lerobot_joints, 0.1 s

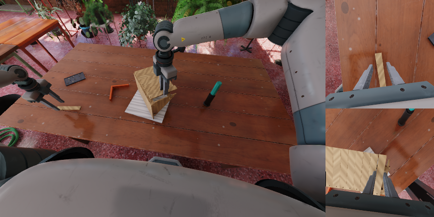R joints 103 8 -103 104 -80 77 -32, 505 64 196, 0 0 -100, -81 -58 0, 26. L joints 98 91 -120 84 92 -69 93, 410 740 42, 0 0 -100, 99 16 0, 50. Torso joints 681. Base. Camera 123 14 632, 52 8 -85, 15 -99 0
{"right_j1.pos": 103.5, "right_j2.pos": 8.2, "right_j3.pos": -102.6, "right_j4.pos": 104.4, "right_j5.pos": -79.7, "right_j6.pos": 76.5, "right_j7.pos": -32.2, "right_grip.pos": 20, "left_j1.pos": 98.5, "left_j2.pos": 90.5, "left_j3.pos": -119.6, "left_j4.pos": 84.2, "left_j5.pos": 91.9, "left_j6.pos": -68.7, "left_j7.pos": 92.6, "left_grip.pos": 39, "t1.pos": 681.2, "forward.pos": 0.0, "left.pos": 0.0, "turn_left.pos": 0.0}

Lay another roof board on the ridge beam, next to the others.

{"right_j1.pos": 103.2, "right_j2.pos": 8.0, "right_j3.pos": -102.7, "right_j4.pos": 104.3, "right_j5.pos": -79.9, "right_j6.pos": 76.5, "right_j7.pos": -32.7, "right_grip.pos": 0, "left_j1.pos": 98.5, "left_j2.pos": 90.5, "left_j3.pos": -119.6, "left_j4.pos": 84.2, "left_j5.pos": 91.9, "left_j6.pos": -68.7, "left_j7.pos": 92.6, "left_grip.pos": 39, "t1.pos": 681.2, "forward.pos": -0.1, "left.pos": 0.0, "turn_left.pos": 0.0}
